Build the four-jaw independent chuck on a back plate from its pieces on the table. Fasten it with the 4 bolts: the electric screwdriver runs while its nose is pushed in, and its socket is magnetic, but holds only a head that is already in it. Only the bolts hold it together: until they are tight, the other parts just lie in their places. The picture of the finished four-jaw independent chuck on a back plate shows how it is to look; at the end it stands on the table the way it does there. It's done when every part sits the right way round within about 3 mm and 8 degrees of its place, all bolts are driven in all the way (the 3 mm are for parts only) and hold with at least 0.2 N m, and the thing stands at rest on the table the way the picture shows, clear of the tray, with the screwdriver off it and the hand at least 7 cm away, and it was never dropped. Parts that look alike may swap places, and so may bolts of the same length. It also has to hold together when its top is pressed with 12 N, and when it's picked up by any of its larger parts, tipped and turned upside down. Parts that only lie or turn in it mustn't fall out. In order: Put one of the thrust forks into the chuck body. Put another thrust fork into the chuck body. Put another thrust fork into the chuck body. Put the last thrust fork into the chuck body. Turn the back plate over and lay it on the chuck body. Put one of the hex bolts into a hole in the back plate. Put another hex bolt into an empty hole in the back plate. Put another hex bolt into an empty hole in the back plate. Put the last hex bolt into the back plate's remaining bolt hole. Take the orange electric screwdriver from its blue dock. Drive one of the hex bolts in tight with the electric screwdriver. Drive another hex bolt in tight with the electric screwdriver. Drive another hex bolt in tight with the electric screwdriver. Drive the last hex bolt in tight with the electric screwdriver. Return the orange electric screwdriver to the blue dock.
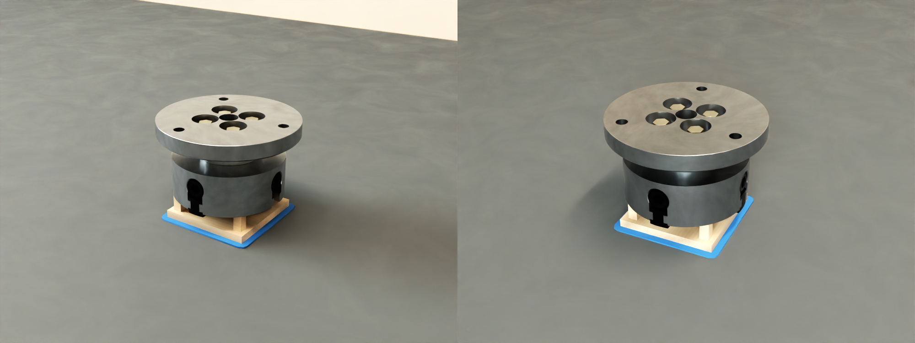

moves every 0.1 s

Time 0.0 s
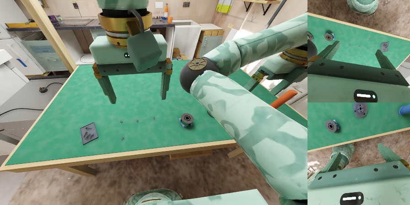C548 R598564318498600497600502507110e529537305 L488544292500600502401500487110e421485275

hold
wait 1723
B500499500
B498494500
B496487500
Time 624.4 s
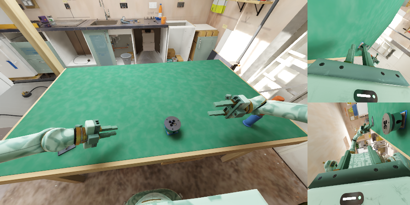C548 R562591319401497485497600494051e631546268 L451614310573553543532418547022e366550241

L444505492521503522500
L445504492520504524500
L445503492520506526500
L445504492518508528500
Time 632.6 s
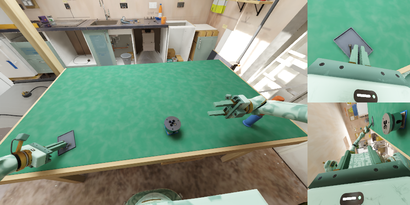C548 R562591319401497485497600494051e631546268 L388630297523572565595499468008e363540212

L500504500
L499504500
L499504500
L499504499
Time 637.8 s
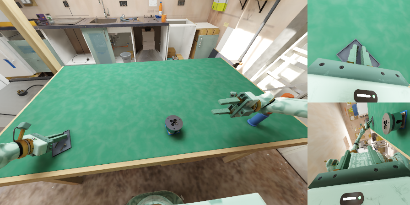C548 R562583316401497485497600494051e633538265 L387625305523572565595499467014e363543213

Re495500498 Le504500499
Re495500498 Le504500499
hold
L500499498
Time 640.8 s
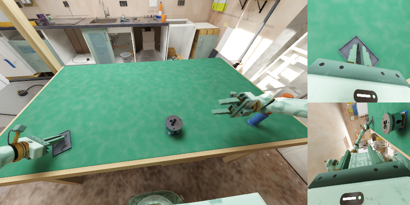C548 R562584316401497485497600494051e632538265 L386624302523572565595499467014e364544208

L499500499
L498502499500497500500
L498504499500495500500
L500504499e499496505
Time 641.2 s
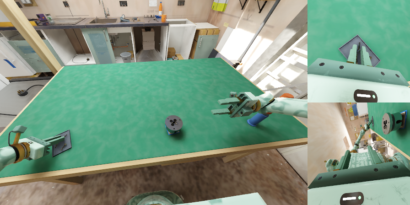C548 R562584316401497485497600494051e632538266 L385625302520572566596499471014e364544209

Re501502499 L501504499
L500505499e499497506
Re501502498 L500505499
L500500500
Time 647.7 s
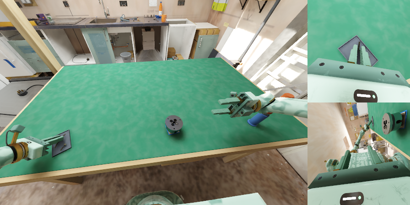C548 R562583316401497485497600494051e633538265 L387622302521573565596497473011e364544206

L521478503494498494500
L532477504491496491500
L542481505488495488500
L551483506486494485500
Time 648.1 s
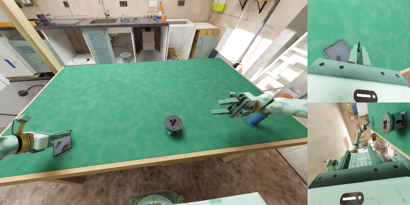C548 R562584316401497485497600494051e632538266 L400614305528578556596480480011e363543209

L556485505484493485500
L557486502483493486500e498495537
Re501502499 L557487502482492487500e501497541
L555488504482492488500
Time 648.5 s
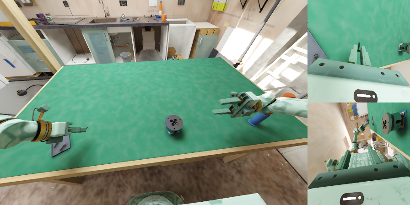C548 R562583315401497485498600494051e633538265 L423606306538583540591459499011e363539223

L555489505482492489500
L555491506482491490500
L556492505482491491500
L557491504481491492500
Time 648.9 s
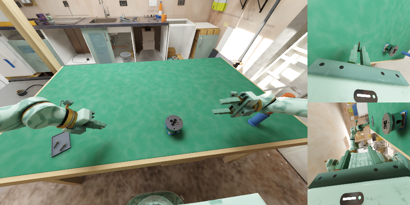C548 R562583315401497485497600494051e633537265 L443603309545586525585450519011e367535246

L555491503481491494500
L555491503481490494500
L555492504482490495500
L555492504482490496500
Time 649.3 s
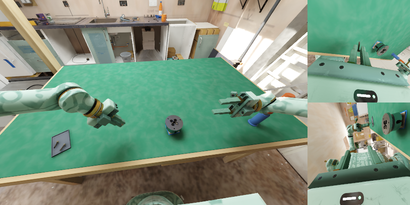C548 R562583315401497485497600494051e633537265 L468600312550587506575454547011e379535267

L555493504482490497500
L555494504481490498500
L554496505482490498500
L555497506482490499500
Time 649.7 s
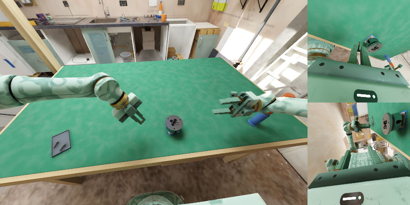C548 R562583315401497485497600494051e633537265 L491599314552585490566468568011e396537284

L555498506482491500500
L556498506482491501500
L553500505483491501500
L548502503484491501500
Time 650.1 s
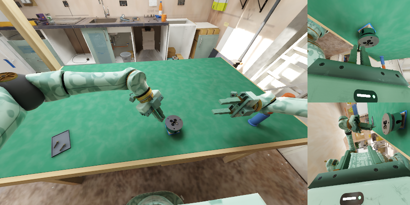C548 R562583315401497485497600494051e632537265 L513599317553581474557489582011e418541294

L540504502486493501500
L529508502490495501500
L516510502494496501500
L506509501
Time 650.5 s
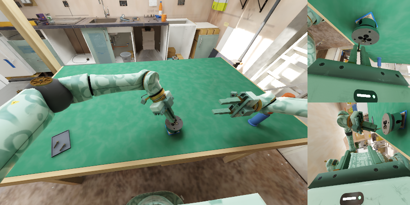C548 R562583315401497485497600494051e632537265 L524603318554578467551501586011e433545297

L501506500
hold
hold
hold
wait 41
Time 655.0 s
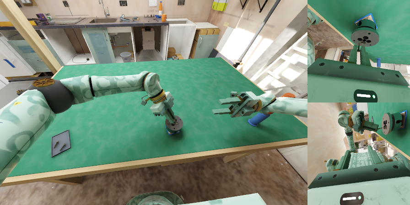C548 R562583315401497485497600494051e633537265 L524604318554578468551501586011e433546297

L500502499501500499500
L500504500502500498500
L500505500502500498500
L499504500502500499500
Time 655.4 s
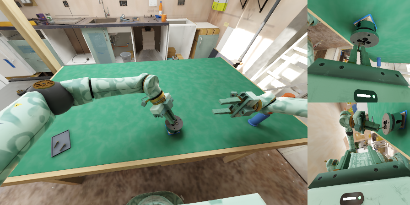C548 R562583315401497485497600494051e633537265 L524606318555578469551498586011e433548296

L499505499
L500505499
L501505499
L500504500
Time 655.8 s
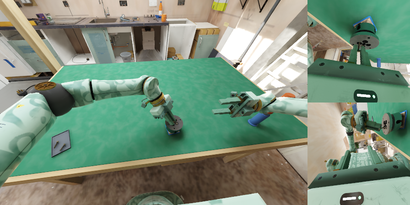C548 R562583315401497485497600494051e633537265 L524608318555578470551497586011e433549296

L500505500
L500504499
L500503499
hold
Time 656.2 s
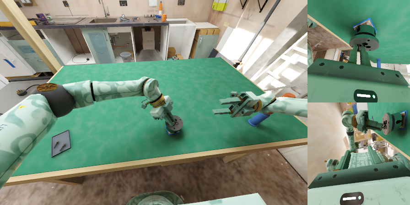C548 R562583315401497485497600494051e633537265 L524610318555578470551497586011e433550296

hold
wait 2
L500499499500500499514
L500499499500500499504
hold
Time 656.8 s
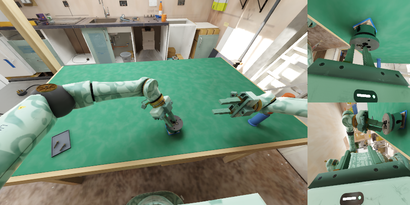C548 R562583315401497485497600494051e633537265 L524610318556577470551497586015e432550296

L500500500
hold
hold
hold
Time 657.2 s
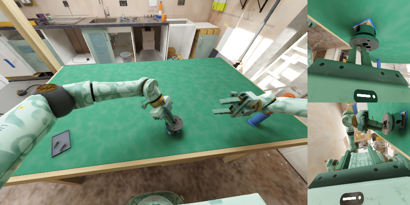C548 R562583315401497485497600494051e633537265 L524610318556577470551497586015e432550296

hold
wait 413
L500498499
L499495499
L496491499500499501500
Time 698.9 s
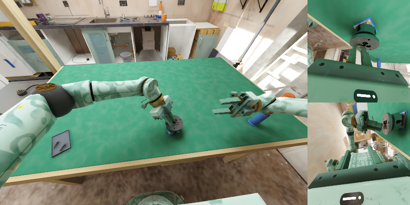C548 R562583315401497485497600494051e633537265 L524609318556577470551497586015e432550296

L490488498499497504500
L482488497497494506507
L470492496496490510500
L459498495494487513500
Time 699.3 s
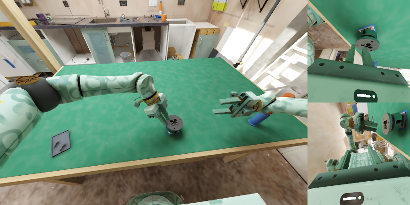C548 R562583315401497485497600494051e632537265 L516605317552581472543504590022e426544296

L451503495493485515500e473478494
L446505494493484517500
L444505493492483518500
L443506491492483518500
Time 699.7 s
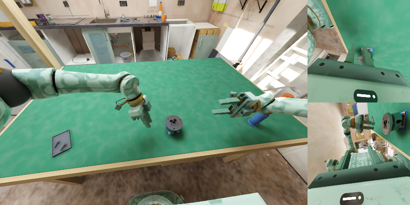C548 R562583316401496485497600494051e632537266 L491608314537589474515522596022e414536293

L443506491492483518500
L444505490492483518500
L445504490492483519500
L445504490492483519500
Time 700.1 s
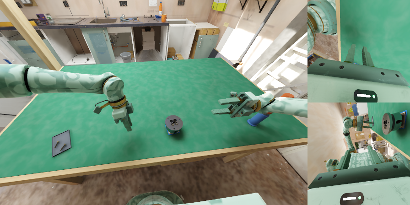C548 R562583316401497485497600494051e632537266 L468610310520594471484532593022e404530288

L446503490492483518500
L446503491492483518500
L447504492492483518500
L448505493492483519500
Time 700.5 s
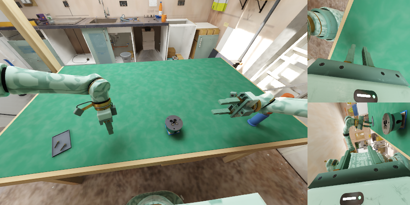C548 R562583316401497485497600494051e632537266 L445611306505593464454534582022e397526284

L448505492492483518500e489500492
Re500502499 L446504491492483518500e485505490
L445503490492483518500e482511488
L444503491492483519500e482516487
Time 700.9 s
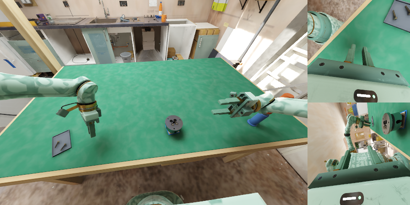C548 R562584316401497485497600494051e632538265 L423612302493588454428527563022e391527279

L444504489492483519500e482518486
L444504488492483518500e484515487
L445503487492483518500e487514489
L448503489492484518500e491512491
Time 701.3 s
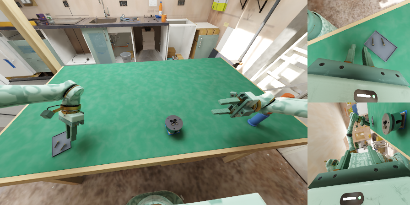C548 R562583316401497485497600494051e633538265 L401613296485580441410513541022e384534273

L456506491493486516500e495513495
L465511493494489513500
L476514496496492509500
L486514499498495505500
